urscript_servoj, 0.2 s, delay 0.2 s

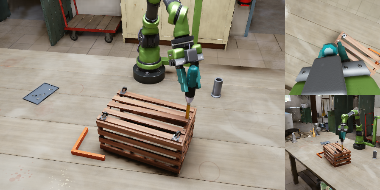R joints -20 18 -1 78 -9 64 -33, 500 203 306, 42 27 -87, 53 -85 0, 34. Camera 1207 175 805, -78 -14 -61, -17 99 -1
servoj([-0.3457, 0.3134, -0.0102, 1.3693, -0.1528, 1.1110, -0.5703])
rq_move(163)

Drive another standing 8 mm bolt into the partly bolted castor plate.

servoj([-0.3417, 0.4324, -0.0645, 1.0883, -0.2547, 1.2998, -0.5110])
rq_move(190)
